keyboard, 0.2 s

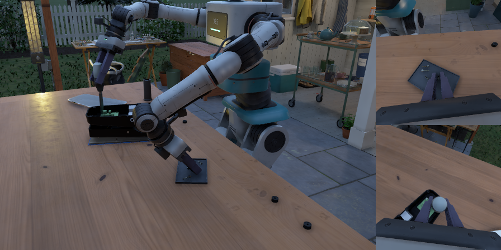R -344 297 1167, -37 86 -35, -68 0 74, 37. L 21 502 858, 51 79 34, 55 0 -83, 13. Base. Camera 1282, 0 38 92, 100 0 0

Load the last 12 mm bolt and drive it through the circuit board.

R> x10 L> r8 w1
